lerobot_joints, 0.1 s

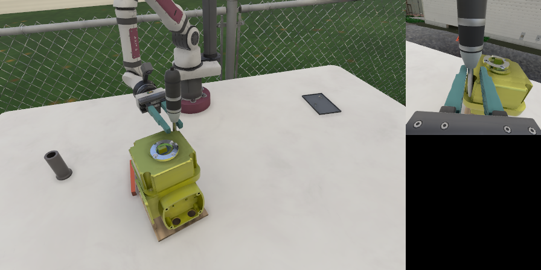R joints 47 36 136 82 93 -23, 409 -112 207, 92 36 -15, 37 -93 4, 23. Camera 866 -125 561, -74 15 -65, 22 97 -4
{"j1.pos": 46.8, "j2.pos": 35.7, "j3.pos": 136.1, "j4.pos": 82.1, "j5.pos": 93.4, "j6.pos": -22.5, "grip.pos": 29}

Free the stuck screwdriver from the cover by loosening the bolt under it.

{"j1.pos": 43.5, "j2.pos": 34.3, "j3.pos": 142.2, "j4.pos": 93.1, "j5.pos": 94.9, "j6.pos": -28.0, "grip.pos": 29}
